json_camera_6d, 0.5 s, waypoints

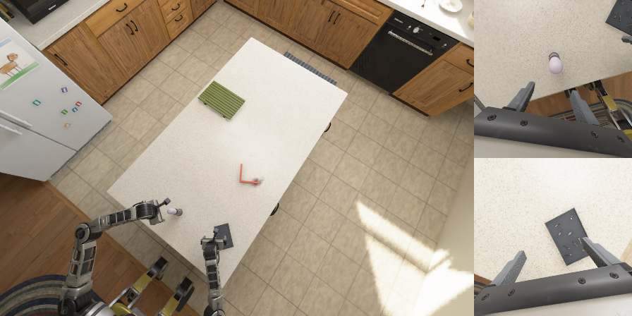R -132 473 1168, -1 7 100, 100 1 1, 110. L -406 293 1049, -4 31 95, 37 89 -28, 70. Base. Camera 1364, 4 -30 -95
{"right": {"position": [-0.132, 0.473, 1.168], "rotation": [0.010, -0.998, 0.067, 1.000, 0.011, 0.010], "gripper": 0.110}, "left": {"position": [-0.406, 0.293, 1.049], "rotation": [0.927, -0.345, 0.149, 0.374, 0.885, -0.277], "gripper": 0.070}, "base": [0.000, 0.000, 0.000]}

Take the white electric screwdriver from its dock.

{"right": {"position": [-0.076, 0.467, 1.170], "rotation": [-0.232, -0.966, 0.112, 0.970, -0.221, 0.102], "gripper": 0.110}, "left": {"position": [-0.380, 0.284, 1.058], "rotation": [0.926, -0.348, 0.146, 0.376, 0.887, -0.270], "gripper": 0.070}, "base": [0.000, 0.000, 0.000]}
